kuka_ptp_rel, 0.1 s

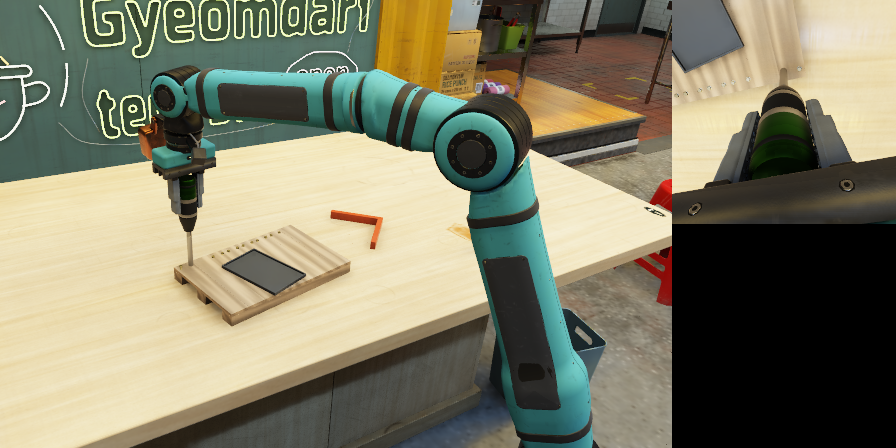R joints -25 18 80 0 82 19, 763 334 170, 0 0 -100, -11 99 0, 38. Base. Camera -257 784 725, 68 -56 -47, -60 -80 7

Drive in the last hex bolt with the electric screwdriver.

PTP_REL {A1 -0.16, A2 0.14, A3 -0.53, A4 0.00, A5 0.37, A6 0.15}
GRIP(21.8)
